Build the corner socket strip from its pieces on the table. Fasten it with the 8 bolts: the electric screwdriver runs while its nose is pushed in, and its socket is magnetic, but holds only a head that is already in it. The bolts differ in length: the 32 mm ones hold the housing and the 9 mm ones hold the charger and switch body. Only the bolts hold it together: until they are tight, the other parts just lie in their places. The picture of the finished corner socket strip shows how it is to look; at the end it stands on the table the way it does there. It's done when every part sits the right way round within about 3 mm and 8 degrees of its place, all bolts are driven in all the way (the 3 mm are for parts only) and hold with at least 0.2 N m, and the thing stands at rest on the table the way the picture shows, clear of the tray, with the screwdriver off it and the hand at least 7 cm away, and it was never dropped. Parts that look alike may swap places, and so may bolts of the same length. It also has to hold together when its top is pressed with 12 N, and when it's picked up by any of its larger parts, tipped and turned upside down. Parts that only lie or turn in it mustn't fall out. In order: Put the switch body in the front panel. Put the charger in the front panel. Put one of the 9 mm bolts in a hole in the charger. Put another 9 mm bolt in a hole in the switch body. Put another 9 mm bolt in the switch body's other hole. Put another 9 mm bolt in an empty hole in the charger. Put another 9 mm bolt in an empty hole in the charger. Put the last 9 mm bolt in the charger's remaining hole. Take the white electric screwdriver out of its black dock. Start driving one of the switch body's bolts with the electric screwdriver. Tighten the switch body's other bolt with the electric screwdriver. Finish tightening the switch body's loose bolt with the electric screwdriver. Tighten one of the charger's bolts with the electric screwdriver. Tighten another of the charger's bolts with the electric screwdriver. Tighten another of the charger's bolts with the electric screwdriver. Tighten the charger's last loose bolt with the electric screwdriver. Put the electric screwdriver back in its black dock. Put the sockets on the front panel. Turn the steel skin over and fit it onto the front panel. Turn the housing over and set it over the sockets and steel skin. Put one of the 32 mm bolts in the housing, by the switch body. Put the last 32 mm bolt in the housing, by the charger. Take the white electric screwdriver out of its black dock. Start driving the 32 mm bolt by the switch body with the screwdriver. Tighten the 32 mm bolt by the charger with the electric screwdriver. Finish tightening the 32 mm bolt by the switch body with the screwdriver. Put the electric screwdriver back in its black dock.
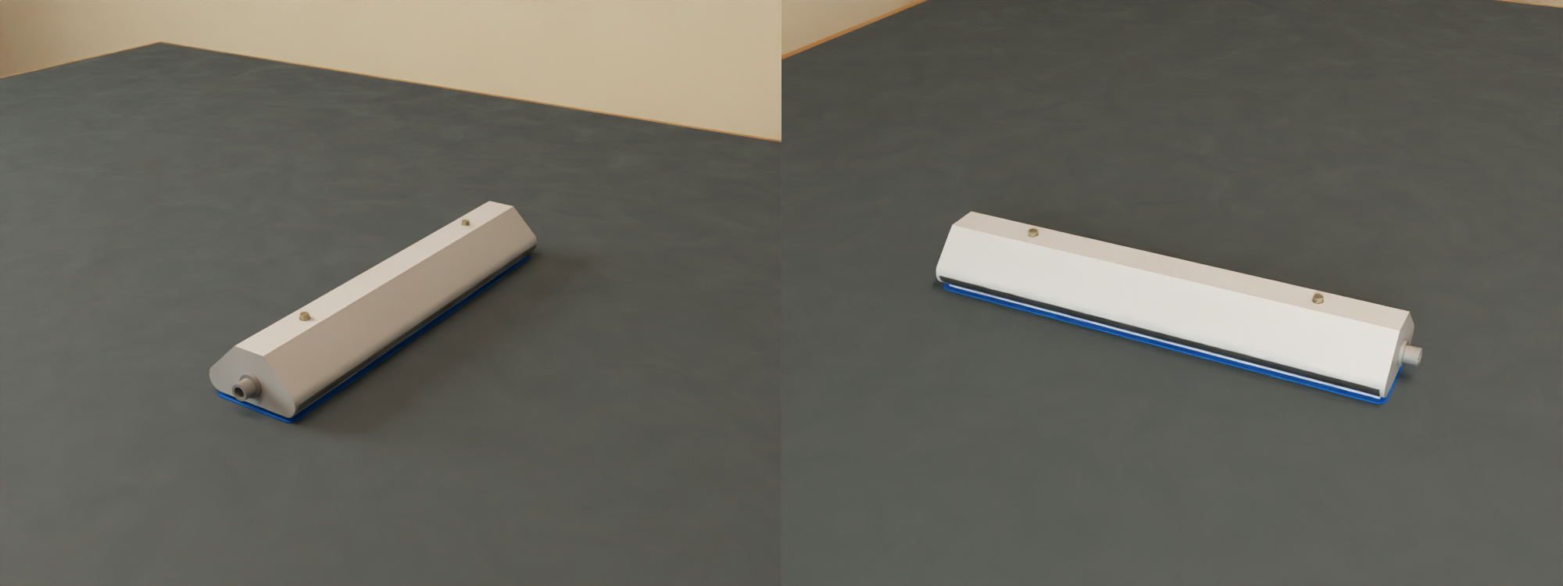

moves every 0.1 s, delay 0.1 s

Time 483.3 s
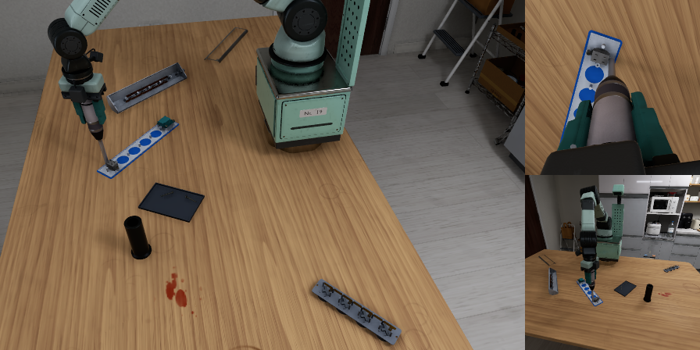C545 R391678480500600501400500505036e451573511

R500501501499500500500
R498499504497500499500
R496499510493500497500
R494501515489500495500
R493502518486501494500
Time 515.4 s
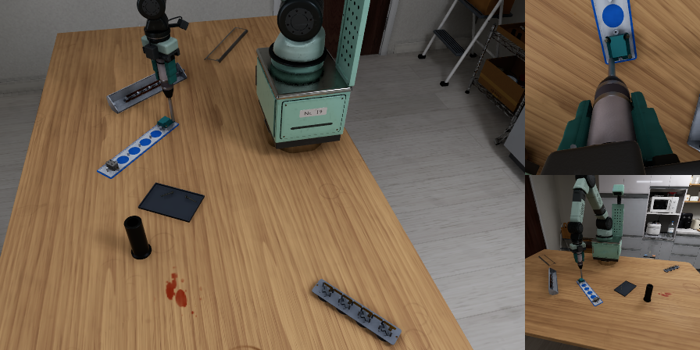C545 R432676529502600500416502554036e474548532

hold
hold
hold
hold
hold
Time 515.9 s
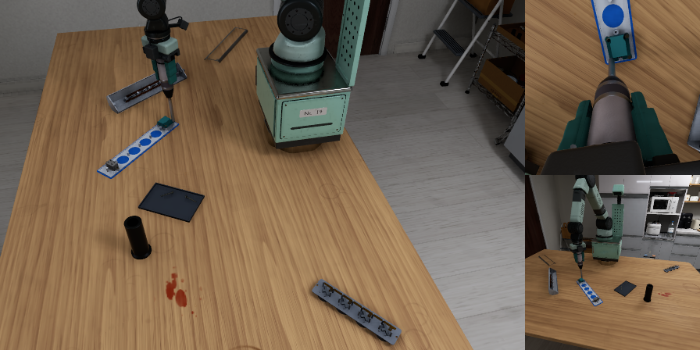C545 R432676529502600500416502554036e474548532

hold
hold
hold
hold
hold
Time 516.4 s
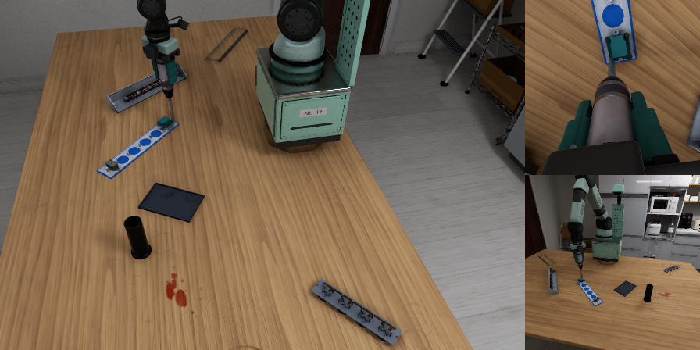C545 R432676529502600500416502554036e474548532

hold
hold
hold
hold
hold
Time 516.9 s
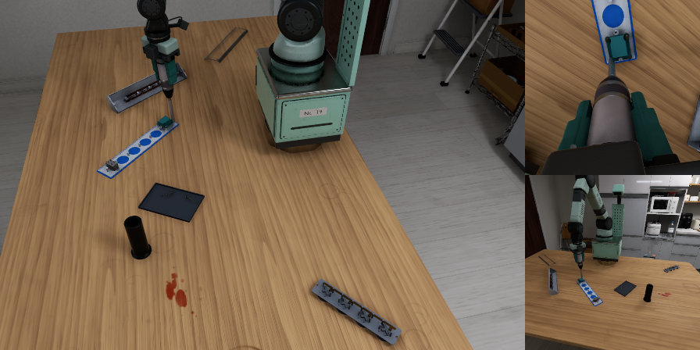C545 R432676529502600500416502554036e474548532

hold
hold
hold
hold
hold
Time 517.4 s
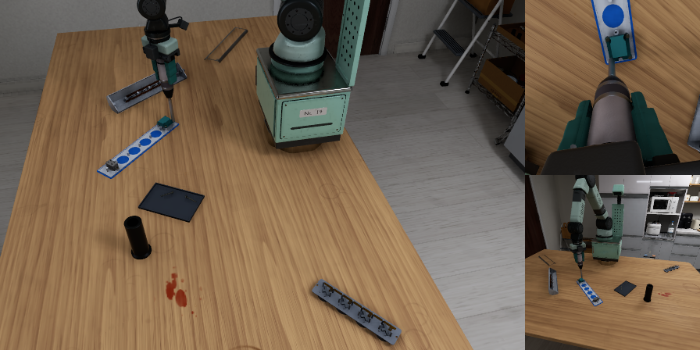C545 R432676529502600500416502554036e474548532

hold
hold
hold
hold
hold
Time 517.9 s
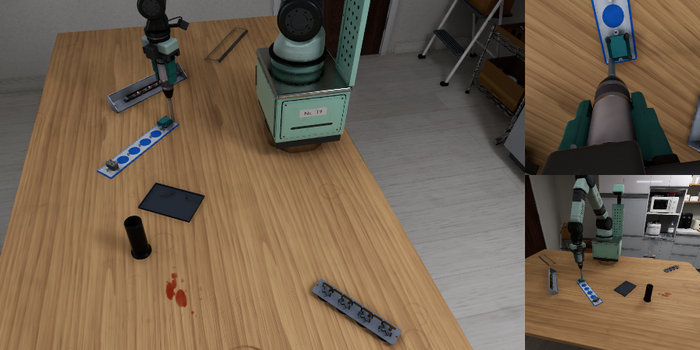C545 R432676529502600500416502554036e474548532

hold
hold
hold
hold
hold
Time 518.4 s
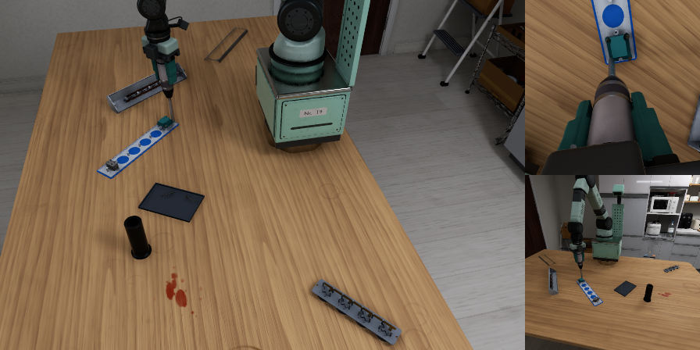C545 R432676529502600500416502554036e474548532

hold
hold
hold
hold
hold
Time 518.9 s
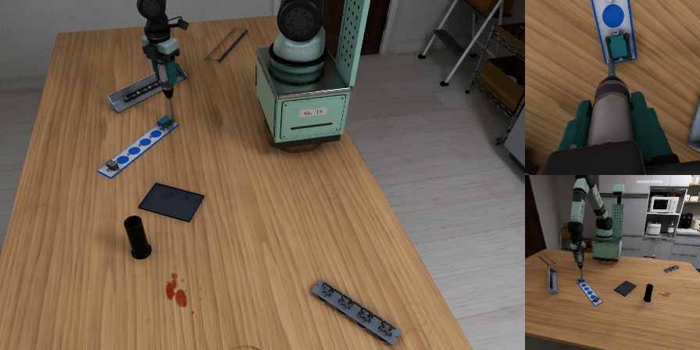C545 R432676529502600500416502554036e474548532

hold
hold
hold
hold
hold
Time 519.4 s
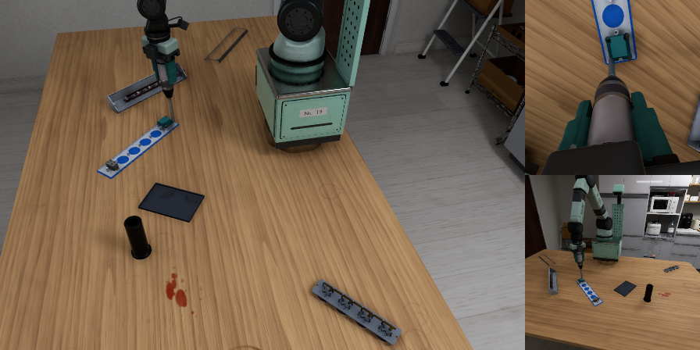C545 R432676529502600500416502554036e474548532

hold
hold
hold
hold
hold
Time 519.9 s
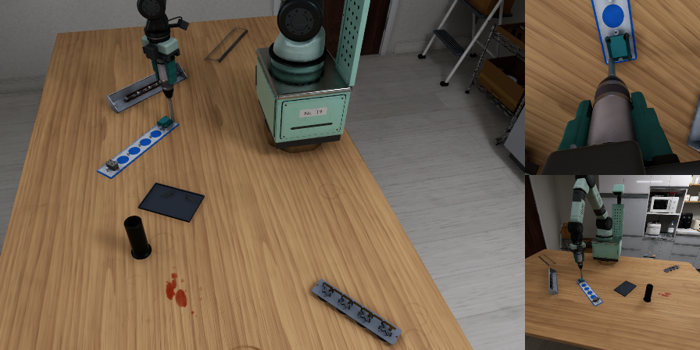C545 R432676529502600500416502554036e474548532

hold
hold
hold
hold
hold
